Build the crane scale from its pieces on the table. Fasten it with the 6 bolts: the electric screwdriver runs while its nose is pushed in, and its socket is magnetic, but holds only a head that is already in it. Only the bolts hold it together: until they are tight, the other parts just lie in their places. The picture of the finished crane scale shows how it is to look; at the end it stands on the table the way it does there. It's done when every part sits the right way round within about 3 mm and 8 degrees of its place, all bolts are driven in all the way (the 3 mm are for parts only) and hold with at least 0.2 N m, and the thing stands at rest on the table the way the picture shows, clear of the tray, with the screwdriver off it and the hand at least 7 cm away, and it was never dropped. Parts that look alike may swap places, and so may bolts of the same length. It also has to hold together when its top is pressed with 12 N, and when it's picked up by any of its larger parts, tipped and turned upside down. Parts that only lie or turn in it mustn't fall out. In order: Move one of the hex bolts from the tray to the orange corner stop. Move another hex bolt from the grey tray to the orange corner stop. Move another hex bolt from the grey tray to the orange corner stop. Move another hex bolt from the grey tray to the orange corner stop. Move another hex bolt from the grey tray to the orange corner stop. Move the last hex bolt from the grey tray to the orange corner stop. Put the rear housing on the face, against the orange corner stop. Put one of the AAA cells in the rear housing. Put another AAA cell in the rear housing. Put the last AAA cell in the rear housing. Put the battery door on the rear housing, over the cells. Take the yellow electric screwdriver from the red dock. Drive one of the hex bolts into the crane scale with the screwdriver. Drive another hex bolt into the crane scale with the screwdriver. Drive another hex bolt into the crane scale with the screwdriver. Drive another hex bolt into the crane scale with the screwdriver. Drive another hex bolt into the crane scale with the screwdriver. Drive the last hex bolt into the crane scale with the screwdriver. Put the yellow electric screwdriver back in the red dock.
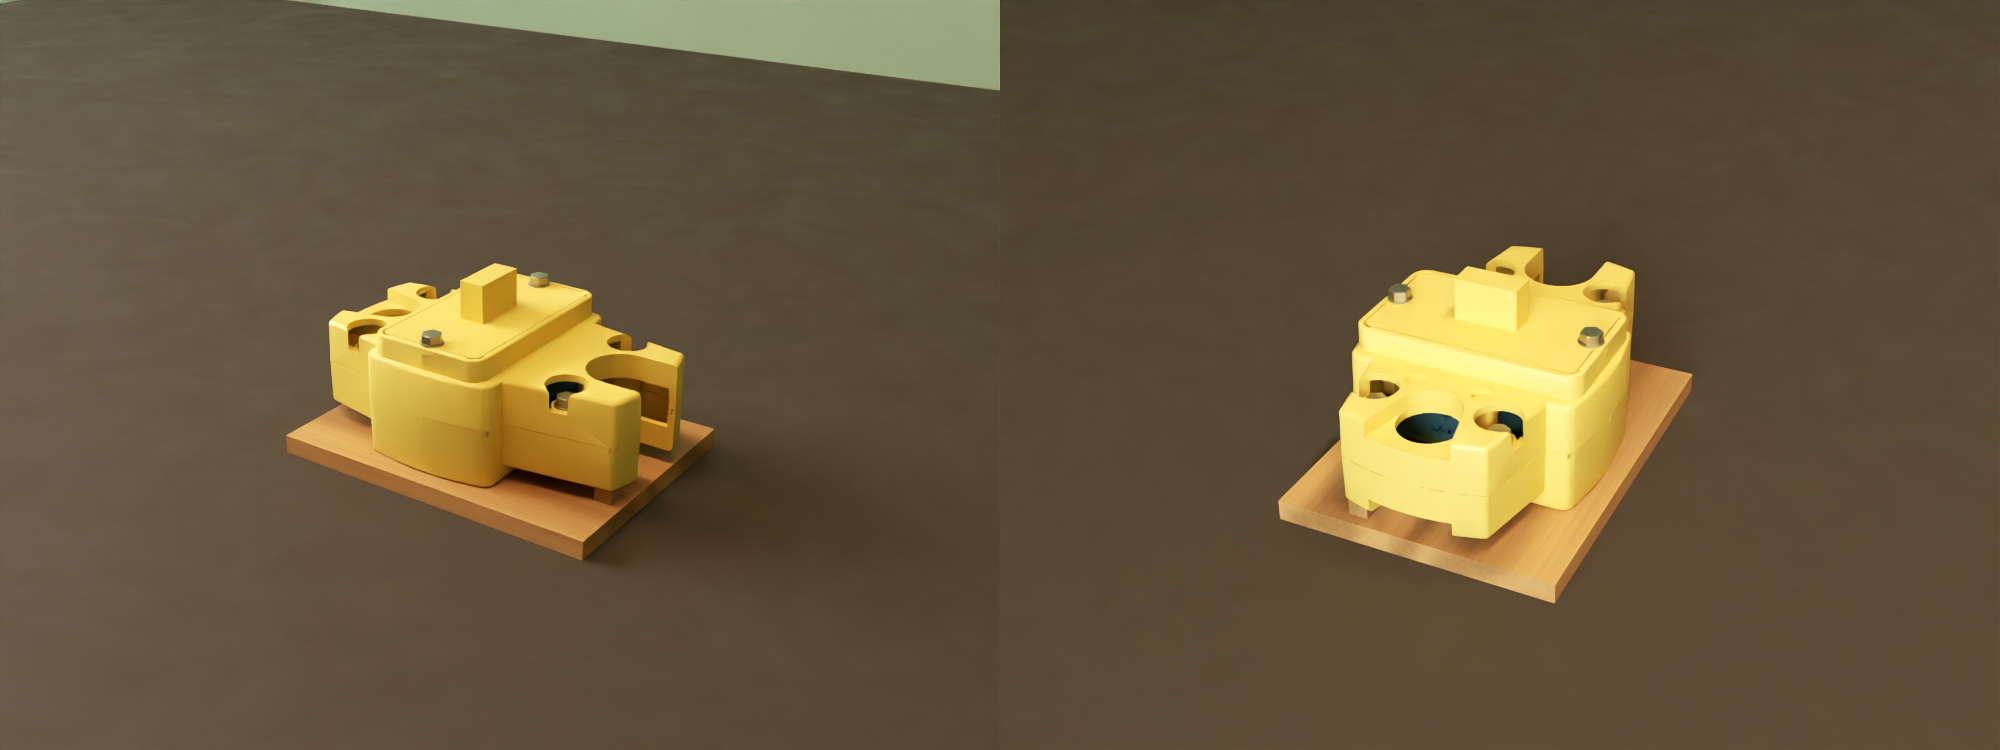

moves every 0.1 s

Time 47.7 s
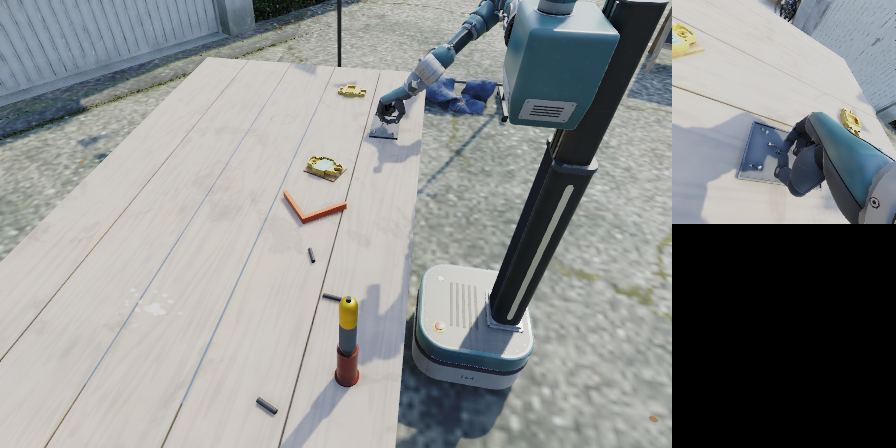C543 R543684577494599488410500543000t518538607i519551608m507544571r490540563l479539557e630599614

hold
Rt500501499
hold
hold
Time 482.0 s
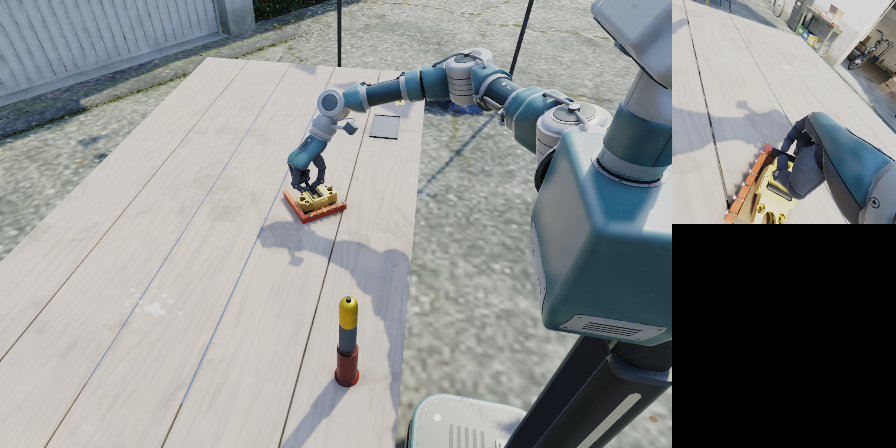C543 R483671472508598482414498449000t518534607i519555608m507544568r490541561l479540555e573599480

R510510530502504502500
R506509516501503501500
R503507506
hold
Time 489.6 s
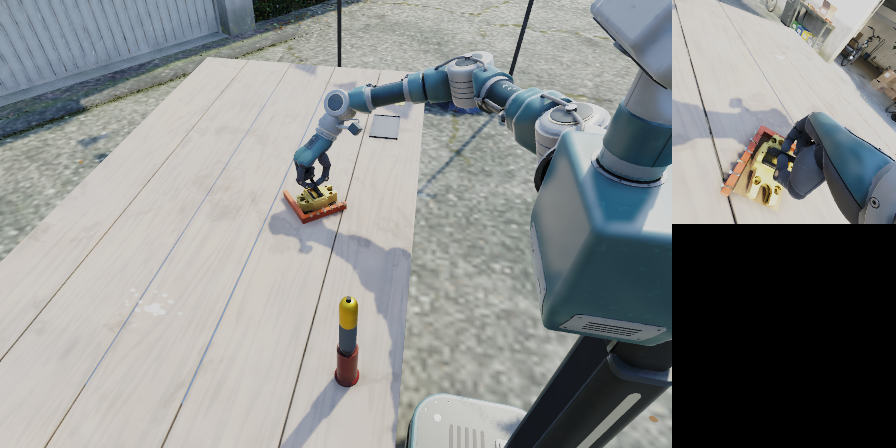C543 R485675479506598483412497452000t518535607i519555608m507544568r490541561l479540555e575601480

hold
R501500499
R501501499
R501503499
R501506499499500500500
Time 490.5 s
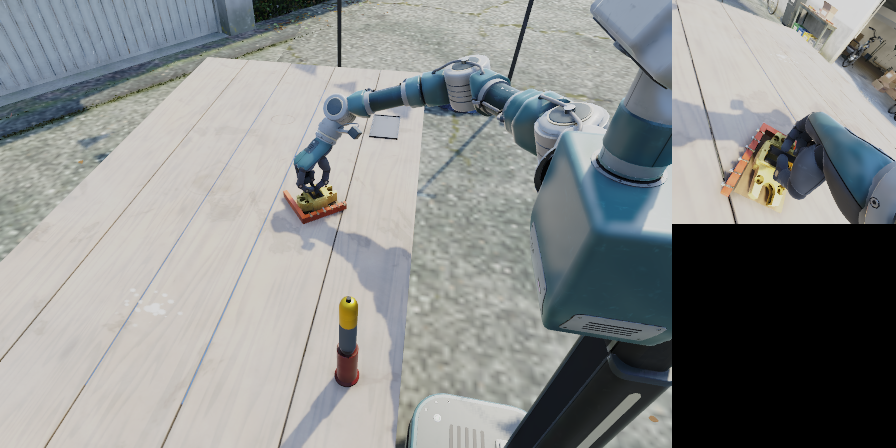C543 R484678479506598482413497451000t518535607i519555608m507544568r490541561l479540555e573602479

hold
hold
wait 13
R500501499
R500503499
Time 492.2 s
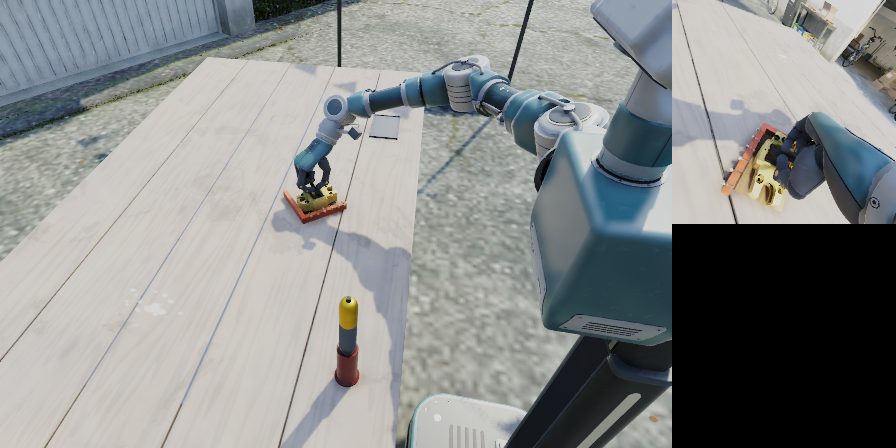C543 R485678479506598482413497451000t518535607i519555608m507544568r490541561l479540555e573603479

R501504499
R501504499
R501505499
R500505498e494501498
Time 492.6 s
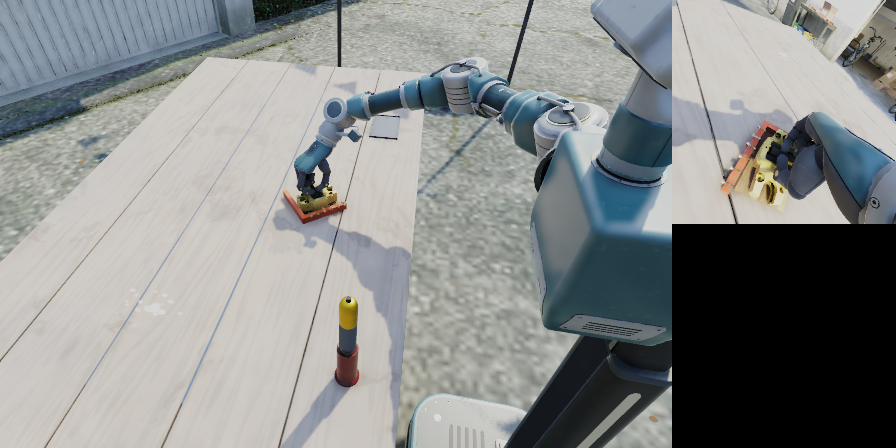C543 R484680479506598482413496451000t518535607i519555608m507544568r490541561l479540555e573604479

hold
R501499499i500497499
hold
hold
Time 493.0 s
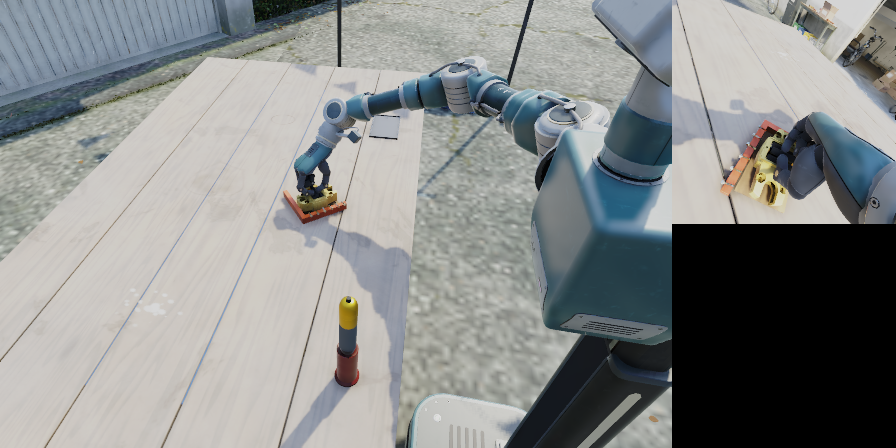C543 R484681479506598482413497451000t518534607i519555609m507544568r490541561l479540555e572603478

hold
hold
hold
hold
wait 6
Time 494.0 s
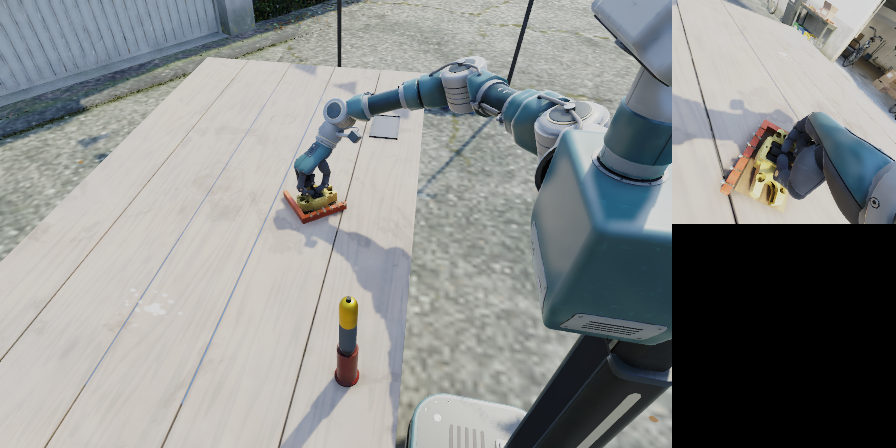C543 R484681479506598482413497451000t518534607i519555609m507544568r490541561l479540555e572603478

hold
Ri501497498
hold
hold
R501500498
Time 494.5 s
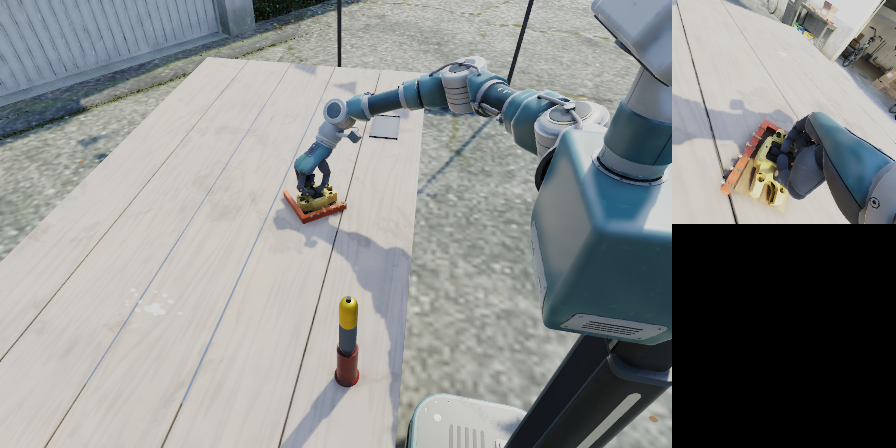C543 R484681479506598482413497451000t518534607i519555608m507544568r490541561l479540555e572603479

hold
R501500497
hold
Rt500502499i500498499
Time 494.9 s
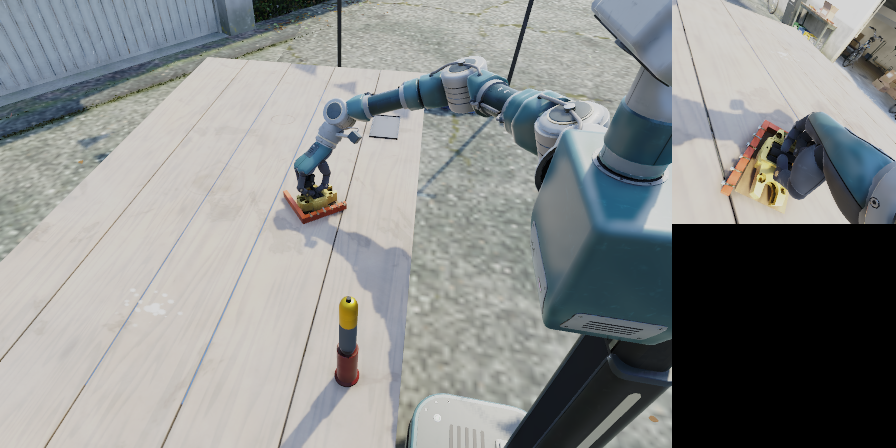C543 R484681479506598482413497451000t518534607i519554608m507544568r490541561l479540555e572603479

Rt500501500i500499500
Rt500499500i500501500
Rt500498500i500502500
Rt500497500i500503500
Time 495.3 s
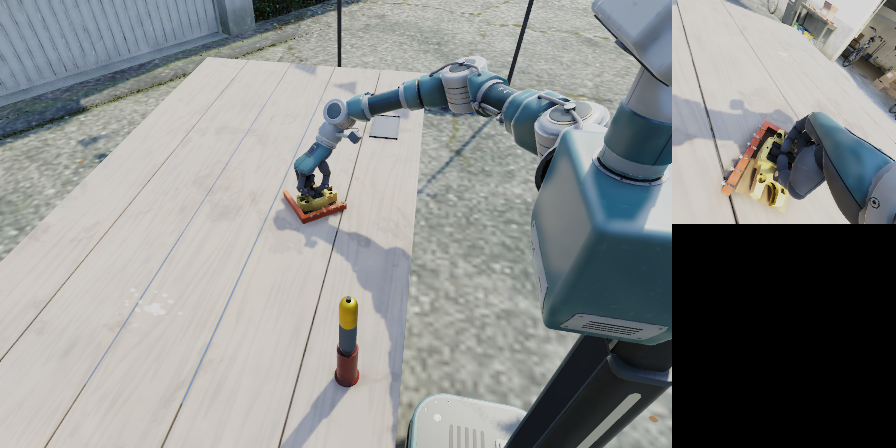C543 R484681479506598482413497451000t518534606i519555608m507544568r490541561l479540555e572603479

Rt500496501i500504500
Rt500495501i499505500
Rt500495501i499505501
Rt500495501
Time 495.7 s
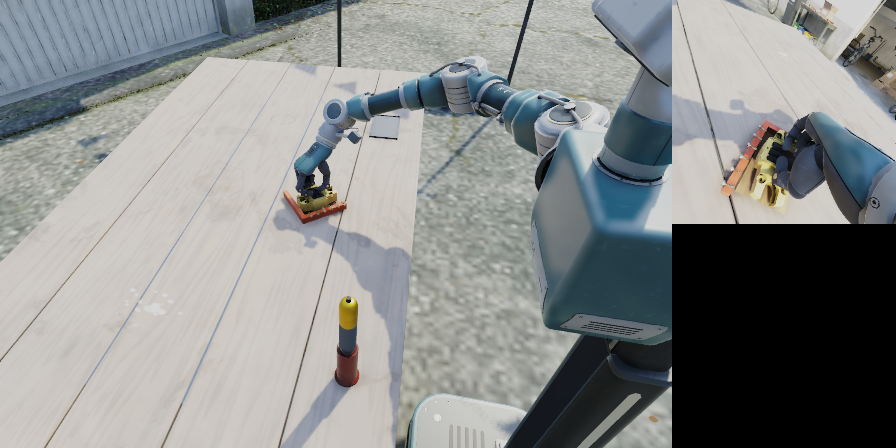C543 R484681479507598482413497451005t518531606i519558607m507544568r490541561l479540555e572603479

hold
R501499499i500504502
R500498499t500497501
R500495499t499496501i498510500m499500506r500499505l500499505
R503491500502500500500t498489503i497517500
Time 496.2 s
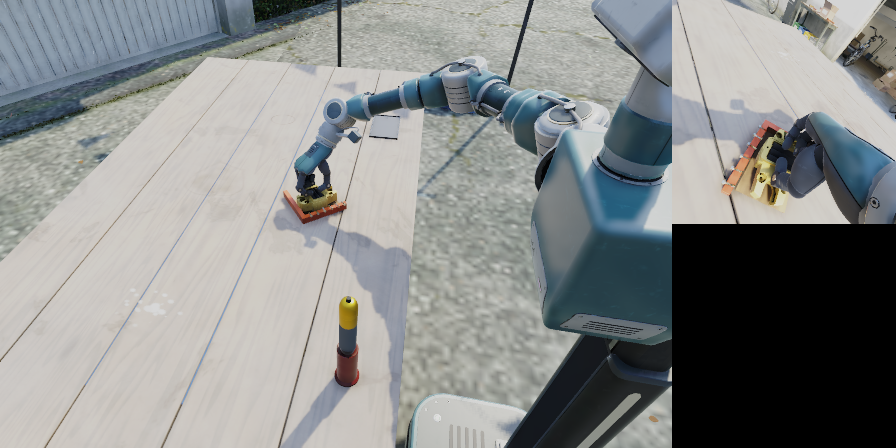C543 R484680479507598482413497451009t518529606i519562608m507544569r491540562l479540556e572603479

R507487501505500500500t499484501i497519499
R513486504508500499500t497486506i498516506m500500502
R516487506510500499500t498487511i499512513
R517489507512501499500t498491512
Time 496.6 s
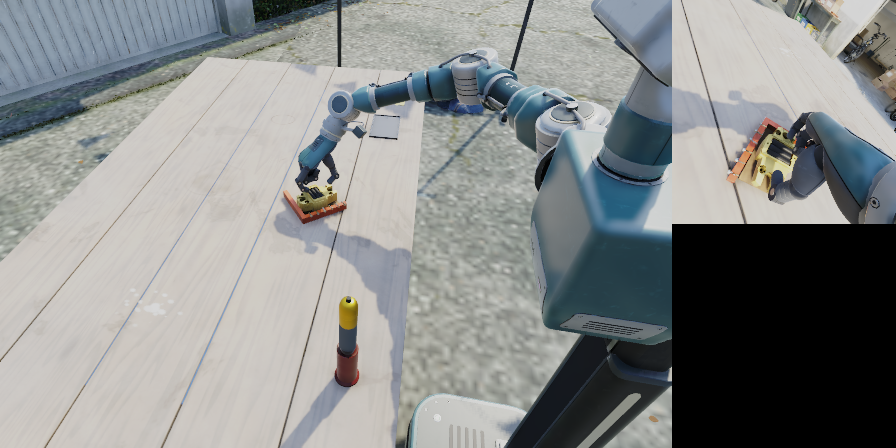C543 R489676481508599491413502451037t515512613i515584615m506544574r491540566l479539560e578598481

R516491506512500498500t499495507i500503506
R512492504509500499500t498499503
R508495502506500499500t499500500
R505497501t501500500
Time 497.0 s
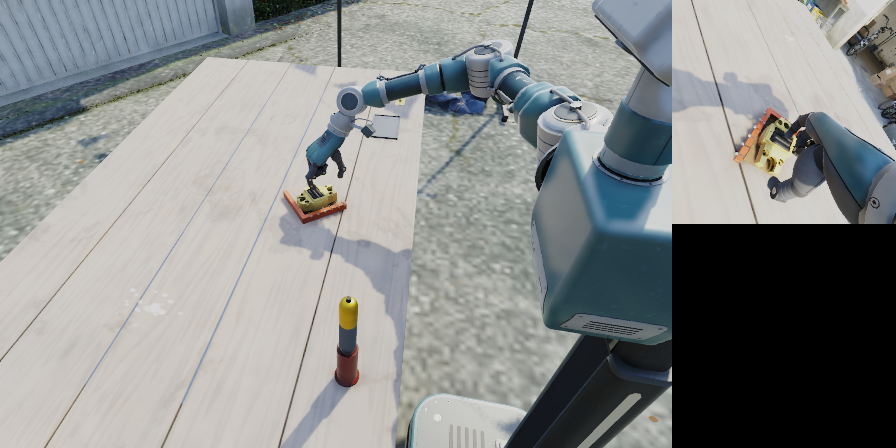C543 R494673484509599504413510452044t514507620i515587621m506544574r491540566l479539560e584595482

hold
hold
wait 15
R500500499
R500504499
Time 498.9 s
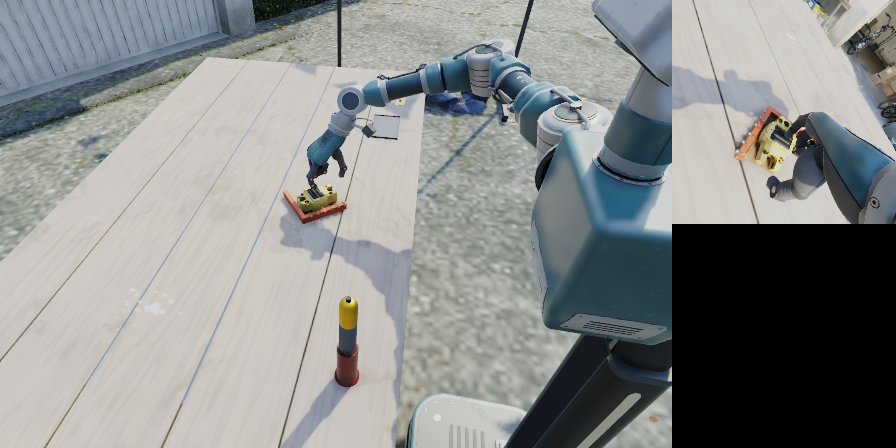C543 R494673484509599505413511452044t515507620i515587621m506544574r491540566l479539560e585595482

R500508498
R500508498
R500506499
R501505499
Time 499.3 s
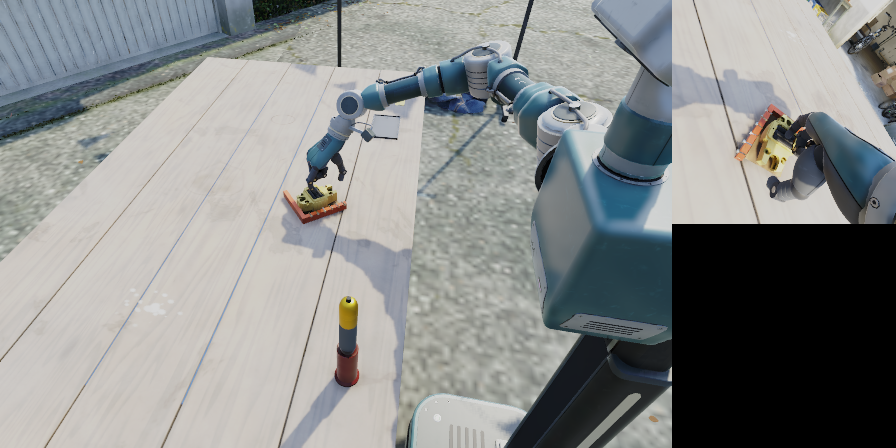C543 R493676484509599505413511452044t515507620i515587621m506544574r491540566l479539560e583596481

R502504499
hold
hold
hold
